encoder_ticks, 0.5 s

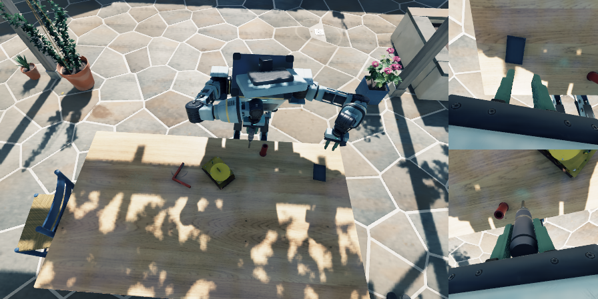R joints 138 21 -79 110 -67 100 -86, 383 -41 1069, -1 0 -100, 0 -100 0, 34. L joints 121 74 -66 115 96 -106 -152, 441 395 1039, 15 0 -99, -23 -97 -3, 30. Torso joints 375. Base. Camera 1157 -151 2187, -50 -3 -86, -6 100 0
3615,2285,1152,3305,1281,3185,1065,34,3426,2895,1293,3356,3139,836,319,30,375,0,0,2048

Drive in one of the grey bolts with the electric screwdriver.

3587,2473,1153,3352,1264,3222,925,24,3422,2894,1302,3356,3140,832,320,30,374,0,0,2048
